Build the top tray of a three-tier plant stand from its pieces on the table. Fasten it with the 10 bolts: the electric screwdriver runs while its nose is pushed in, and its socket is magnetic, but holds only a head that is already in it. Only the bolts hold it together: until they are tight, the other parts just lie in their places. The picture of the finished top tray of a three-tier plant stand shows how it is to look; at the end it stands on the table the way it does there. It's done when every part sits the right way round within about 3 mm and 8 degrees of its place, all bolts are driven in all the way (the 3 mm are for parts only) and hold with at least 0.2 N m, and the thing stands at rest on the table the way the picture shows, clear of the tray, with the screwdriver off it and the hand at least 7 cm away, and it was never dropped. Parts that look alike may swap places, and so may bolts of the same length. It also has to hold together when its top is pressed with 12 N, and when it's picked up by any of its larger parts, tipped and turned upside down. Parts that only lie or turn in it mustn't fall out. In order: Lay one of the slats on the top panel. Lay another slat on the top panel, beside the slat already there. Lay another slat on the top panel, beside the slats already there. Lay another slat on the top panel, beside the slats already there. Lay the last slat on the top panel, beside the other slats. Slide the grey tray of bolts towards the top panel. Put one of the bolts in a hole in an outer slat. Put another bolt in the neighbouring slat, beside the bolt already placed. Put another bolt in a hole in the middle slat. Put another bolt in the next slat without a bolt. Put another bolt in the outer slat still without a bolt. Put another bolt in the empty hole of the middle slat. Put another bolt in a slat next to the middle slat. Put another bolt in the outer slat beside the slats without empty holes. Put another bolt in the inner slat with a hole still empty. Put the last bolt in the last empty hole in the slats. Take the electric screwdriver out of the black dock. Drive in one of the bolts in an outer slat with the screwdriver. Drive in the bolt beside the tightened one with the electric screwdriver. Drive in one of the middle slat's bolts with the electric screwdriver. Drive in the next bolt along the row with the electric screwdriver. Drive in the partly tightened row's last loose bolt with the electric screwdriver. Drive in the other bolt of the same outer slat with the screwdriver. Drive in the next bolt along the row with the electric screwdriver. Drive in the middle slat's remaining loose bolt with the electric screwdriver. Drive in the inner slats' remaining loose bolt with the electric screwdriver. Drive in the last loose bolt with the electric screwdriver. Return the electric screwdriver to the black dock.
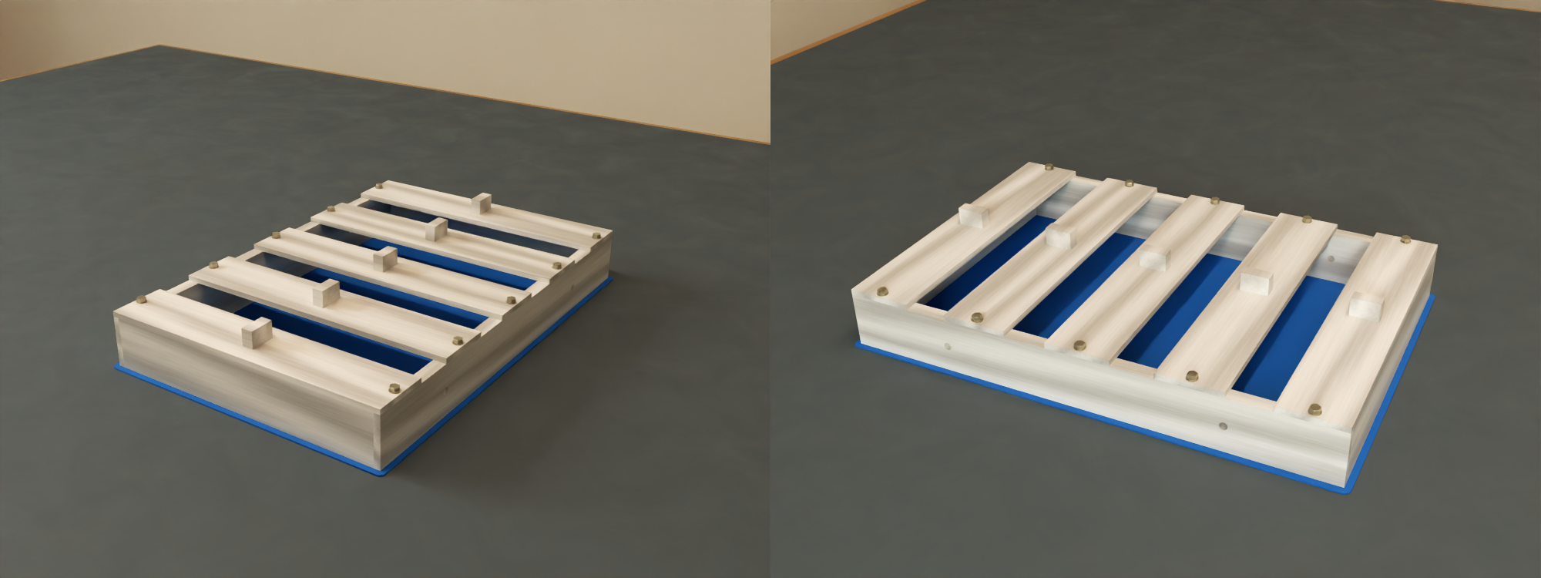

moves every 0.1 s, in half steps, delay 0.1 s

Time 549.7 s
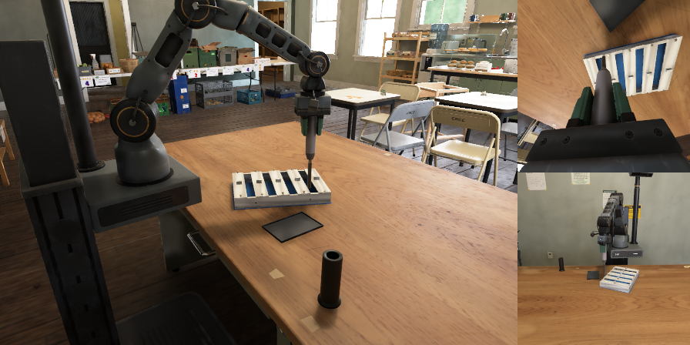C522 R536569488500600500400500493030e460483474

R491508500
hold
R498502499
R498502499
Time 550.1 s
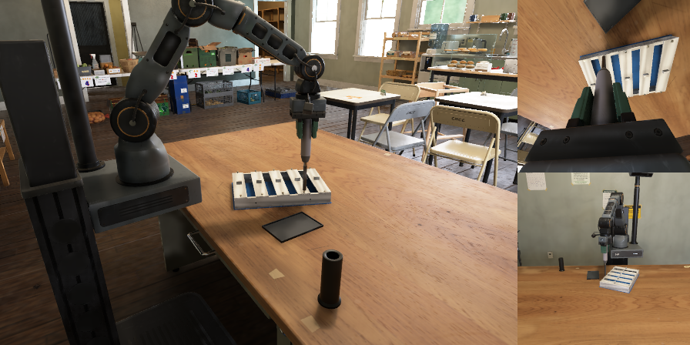C522 R534571488500600500400500493030e460482474

R498502499
hold
R498500499
R501500498
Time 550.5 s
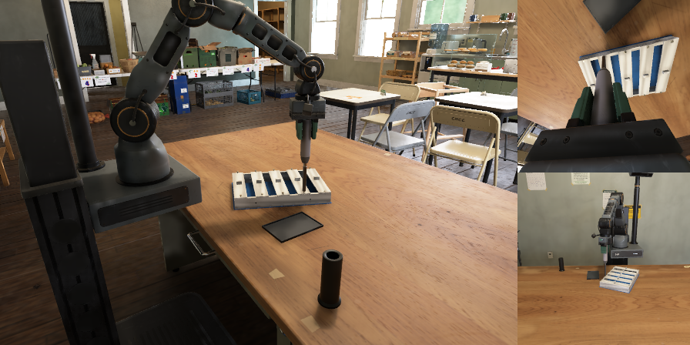C522 R534572488500600500400500493030e460483474

hold
R504498498
hold
R500500500
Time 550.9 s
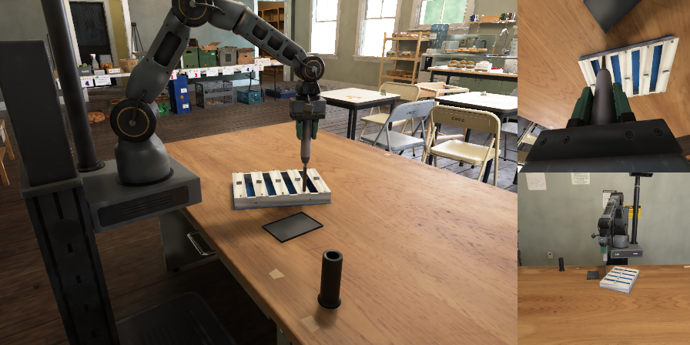C522 R534571487500600500400500493030e461483474

R500502500
R499506502
R499508502
R499510502
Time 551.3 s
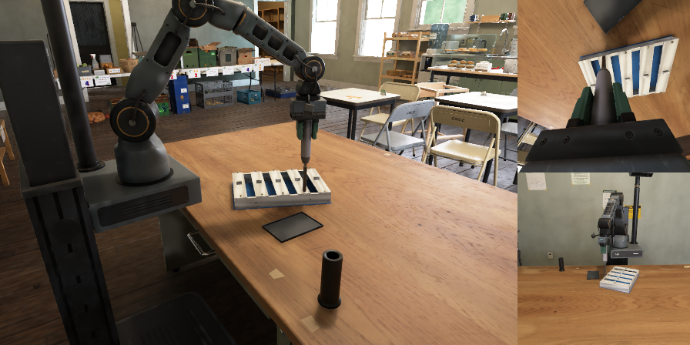C522 R534572488500600500400500493030e461483474

R500510500
R502510501
R502510501
hold
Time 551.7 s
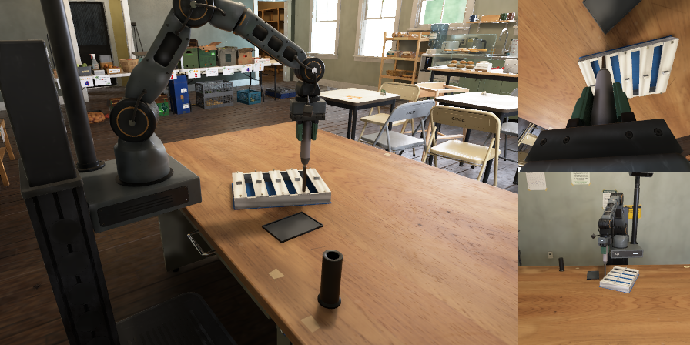C522 R534572488500600500400500493030e461483474

R500508500
hold
hold
hold
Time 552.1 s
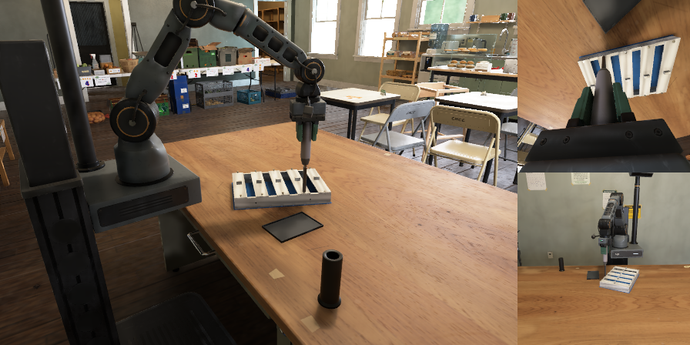C522 R534573488500600500400500493030e461483474

R498506499
hold
hold
hold
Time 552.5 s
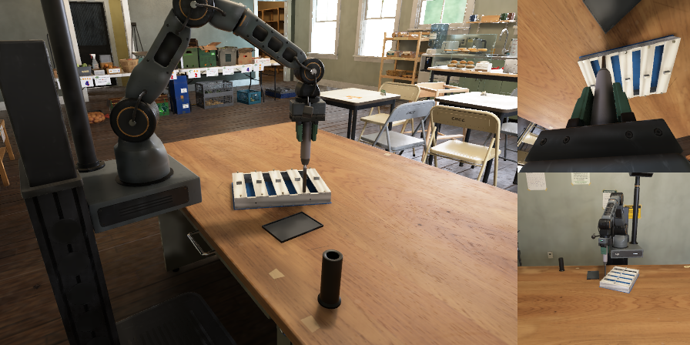C522 R534573488500600500400500493030e461483474

hold
R498508499
hold
R500508500
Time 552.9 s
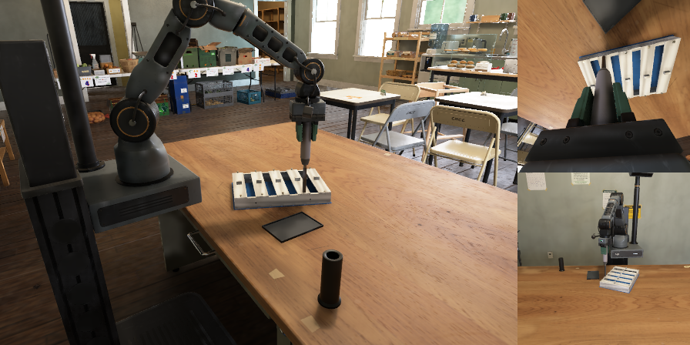C522 R534573488500600500400500493030e461483474

hold
hold
hold
R499506502
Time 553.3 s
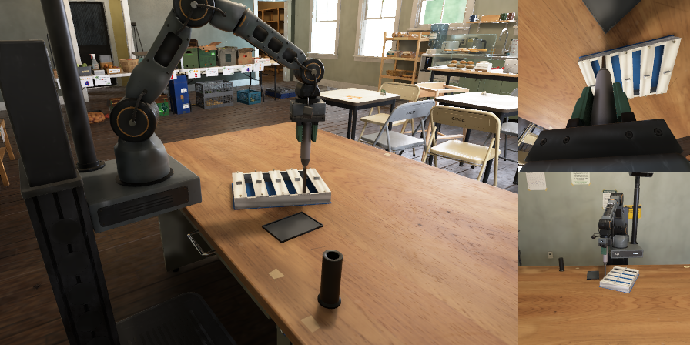C522 R534573488500600500400500493030e461483474

hold
R500508500
hold
hold
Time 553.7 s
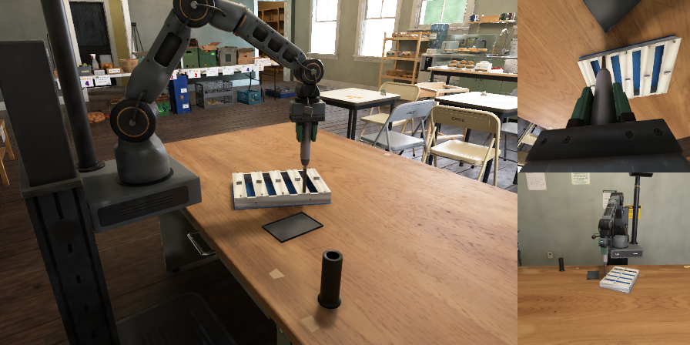C522 R534574488500600500400500493030e461483474

hold
hold
hold
R498508499
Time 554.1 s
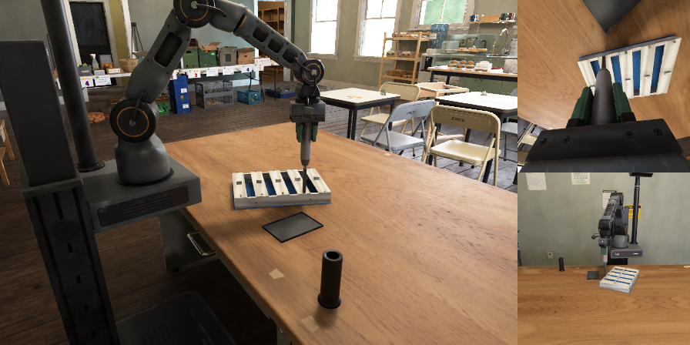C522 R534574488500600500400500493030e461483474

hold
R500508500
hold
hold
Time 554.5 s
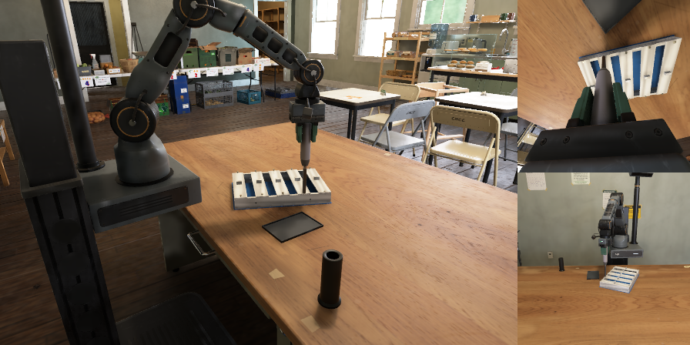C522 R534574488500600500400500493030e461483474

hold
hold
hold
hold
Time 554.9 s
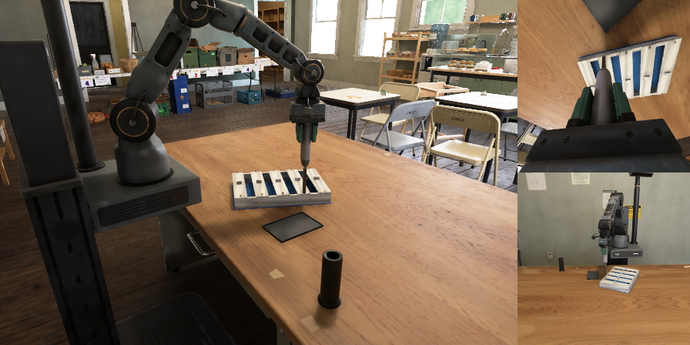C522 R534574488500600500400500493030e461483474

hold
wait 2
R500506500500496500500
R500502500500490500500
R500490500500490500500
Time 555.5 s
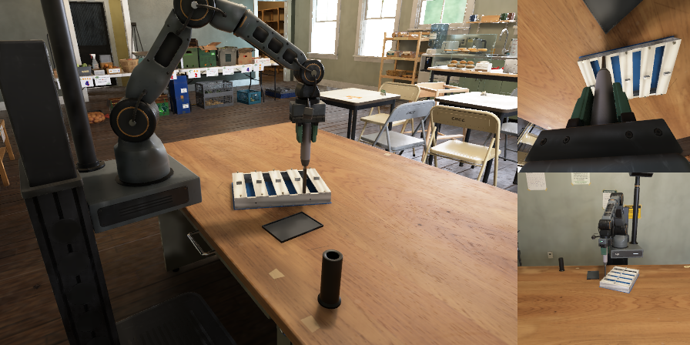C522 R534574488500600500401500490030e461483474

R498476499
R498476499
hold
hold
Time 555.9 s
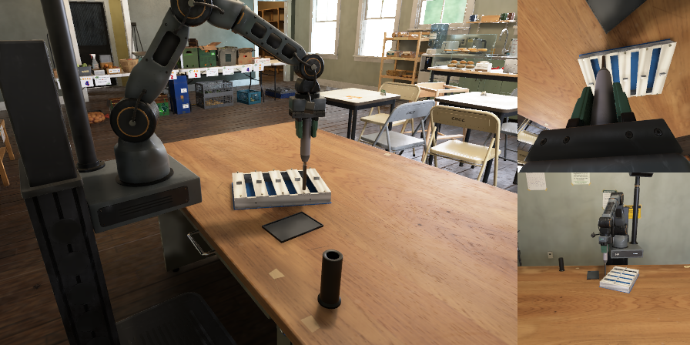C522 R534570488500600500401500488030e460482474

hold
hold
hold
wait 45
R491496500
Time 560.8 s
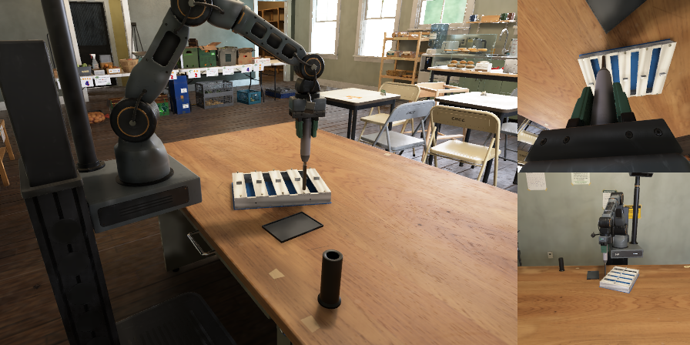C522 R534570488500600500401500488030e460482474

R473492499
R454490497
R438494495
R441498494
